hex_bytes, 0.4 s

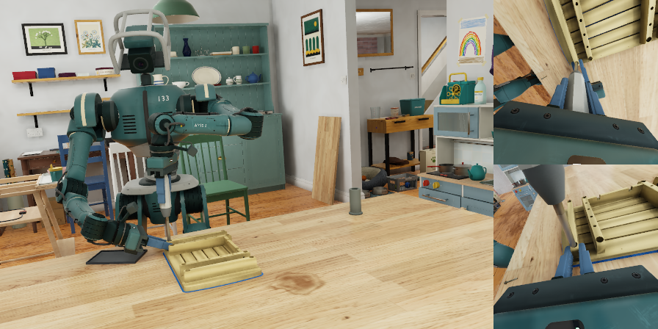R -263 417 1214, 85 43 31, 35 0 -94, 13. L -256 276 1217, -6 100 2, -21 0 -98, 30. Base. Camera 447, -1 16 99, 100 8 0

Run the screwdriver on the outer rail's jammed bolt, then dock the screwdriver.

800800800800800800FFF800800800800800800FFF800800800
